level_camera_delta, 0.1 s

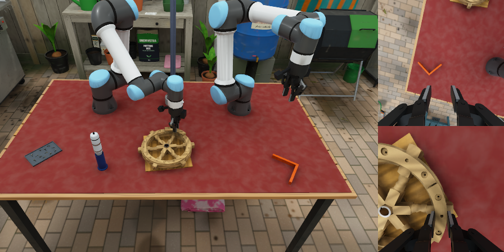R -36 926 1063, 1 100 2, 34 -2 94, 22. L 442 602 922, 0 100 -1, -32 1 95, 38. Camera 1001, 2 65 76, 100 -4 0

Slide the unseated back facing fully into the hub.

R500504500500500501487 L500500500
